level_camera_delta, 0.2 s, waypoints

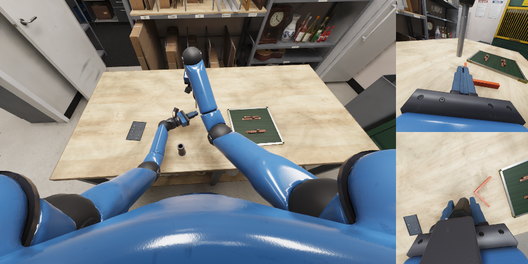R -13 498 581, 5 94 34, 99 -1 -12, 37. L -14 688 560, 85 8 52, 52 2 -85, 2. Base. Camera 773, 0 86 52, 100 0 0

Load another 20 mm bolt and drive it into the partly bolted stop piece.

R487500498500500500490 L482502508499496498498 B500500500
